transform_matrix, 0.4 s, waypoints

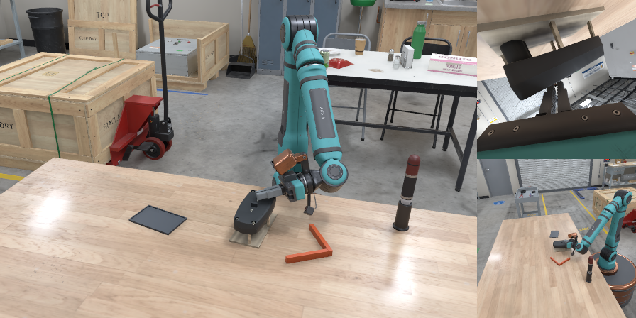R 515 -35 97, 44 -88 -18, 89 42 17, 6. Camera 1648 191 787, -87 -23 -44, -26 97 1
matrix: 0.076 0.893 0.443 0.515 0.236 0.416 -0.878 -0.035 -0.969 0.172 -0.179 0.097; gripper: 0.006

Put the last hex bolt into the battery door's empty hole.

matrix: 0.077 0.893 0.443 0.516 0.236 0.415 -0.879 -0.036 -0.969 0.172 -0.179 0.095; gripper: 0.000
